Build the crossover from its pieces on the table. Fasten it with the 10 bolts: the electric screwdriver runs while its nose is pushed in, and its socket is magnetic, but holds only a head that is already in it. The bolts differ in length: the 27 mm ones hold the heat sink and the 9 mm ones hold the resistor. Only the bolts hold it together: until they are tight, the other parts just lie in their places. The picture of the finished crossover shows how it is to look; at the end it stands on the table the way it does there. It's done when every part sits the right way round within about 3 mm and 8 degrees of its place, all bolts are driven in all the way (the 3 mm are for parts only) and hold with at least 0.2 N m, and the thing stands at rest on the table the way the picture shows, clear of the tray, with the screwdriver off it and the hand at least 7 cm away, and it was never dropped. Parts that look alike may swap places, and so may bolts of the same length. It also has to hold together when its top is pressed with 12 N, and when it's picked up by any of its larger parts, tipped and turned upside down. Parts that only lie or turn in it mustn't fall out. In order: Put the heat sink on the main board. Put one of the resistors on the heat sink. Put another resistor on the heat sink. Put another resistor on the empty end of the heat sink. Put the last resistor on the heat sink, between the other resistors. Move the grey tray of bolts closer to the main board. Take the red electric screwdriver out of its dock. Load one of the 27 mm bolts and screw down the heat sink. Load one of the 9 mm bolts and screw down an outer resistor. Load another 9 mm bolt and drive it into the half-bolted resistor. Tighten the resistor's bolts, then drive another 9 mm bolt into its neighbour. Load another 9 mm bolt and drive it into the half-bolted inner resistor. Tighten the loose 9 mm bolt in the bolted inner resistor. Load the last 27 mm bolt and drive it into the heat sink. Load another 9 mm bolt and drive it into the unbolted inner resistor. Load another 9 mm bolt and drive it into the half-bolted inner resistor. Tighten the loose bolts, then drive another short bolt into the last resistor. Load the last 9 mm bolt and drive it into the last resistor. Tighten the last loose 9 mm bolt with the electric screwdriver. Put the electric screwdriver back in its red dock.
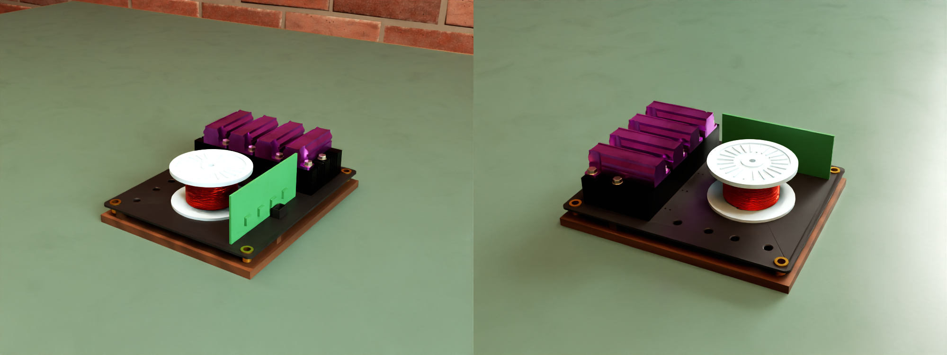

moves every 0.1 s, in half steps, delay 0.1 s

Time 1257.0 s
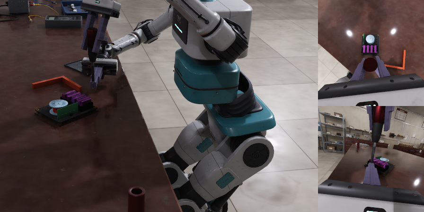C525 R447674667497513401400498503000e493666798 L445643667480592466415501553038e497571625

hold
hold
hold
hold
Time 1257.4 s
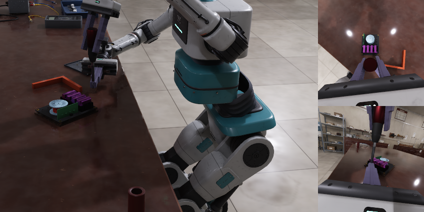C525 R447674667497513401400498503000e493666798 L445643667480592466415501553038e497571625

hold
hold
hold
hold
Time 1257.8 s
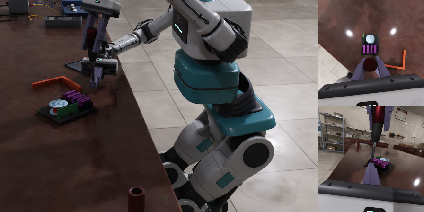C525 R447674667497513401400498503000e493666798 L445643667480592466415502553038e497571625

hold
hold
hold
hold
hold
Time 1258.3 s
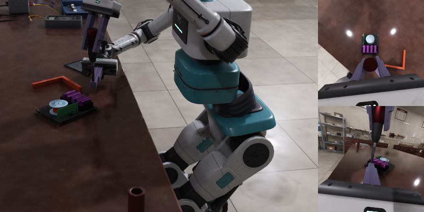C525 R447674667497513401400498503000e493666798 L445643667480592466415501553038e497571625

hold
hold
hold
hold
